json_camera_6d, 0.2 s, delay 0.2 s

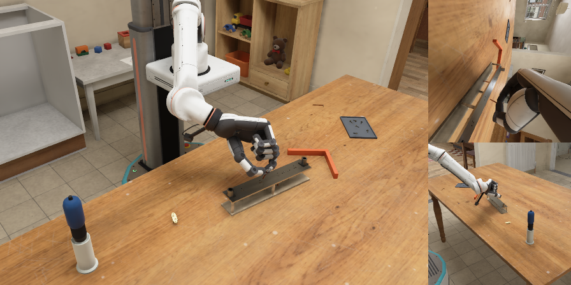R 144 85 1023, 45 85 -27, 84 -29 46, 0, tips 25 57 154, 27 74 156, 10 63 94, -14 59 84, -31 58 76. Base. Camera 717, 1 -84 -55
{"arm": {"position": [0.144, 0.085, 1.023], "rotation": [-0.314, 0.432, 0.846, 0.838, -0.293, 0.460], "gripper": 0.000, "thumb": [0.025, 0.057, 0.154], "index": [0.027, 0.074, 0.156], "middle": [0.010, 0.063, 0.094], "ring": [-0.014, 0.059, 0.084], "little": [-0.031, 0.058, 0.076]}, "base": [0.000, 0.000, 0.000]}

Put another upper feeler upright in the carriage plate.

{"arm": {"position": [0.140, 0.086, 1.031], "rotation": [-0.254, 0.545, 0.799, 0.833, -0.298, 0.467], "gripper": 0.000, "thumb": [0.026, 0.062, 0.152], "index": [0.027, 0.071, 0.155], "middle": [0.010, 0.064, 0.091], "ring": [-0.014, 0.060, 0.080], "little": [-0.031, 0.059, 0.073]}, "base": [0.000, 0.000, 0.000]}
